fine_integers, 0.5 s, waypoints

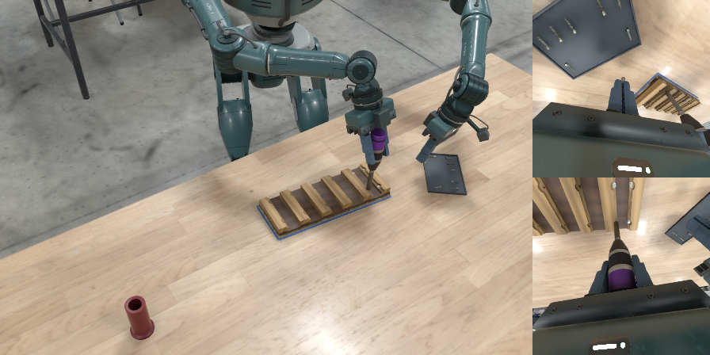R 580 112 147, 36 18 -91, -43 90 0, 36. L 527 267 65, -2 -34 -94, 56 -78 27, 2. Base. Camera 1403 -338 949, -70 16 -70, 22 98 1
58036,11160,14734,-6042,26650,1289,3624,52716,26749,6470,26850,8162,-1740,190,0,0,0

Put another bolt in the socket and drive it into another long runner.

58037,11091,14102,-6036,26687,1214,0,51693,22053,7653,24101,-1703,72,360,6,9,1
